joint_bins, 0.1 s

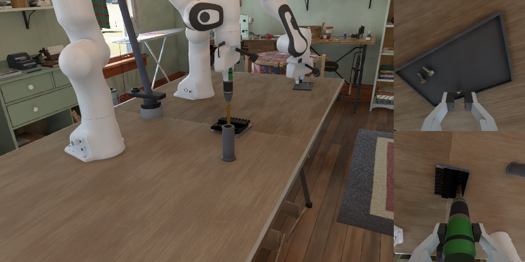R joints 29 -4 13 141 1 43 33, 407 -44 984, 0 0 -100, 14 -99 0, 35. L joints -25 32 -10 125 14 24 -67, 501 687 790, 0 0 -100, -35 -94 0, 14. Camera 875 -1063 1251, -47 79 -39, 87 49 -6

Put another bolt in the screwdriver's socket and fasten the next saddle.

128 128 128 128 128 128 128 80 128 128 128 128 128 128 128 45
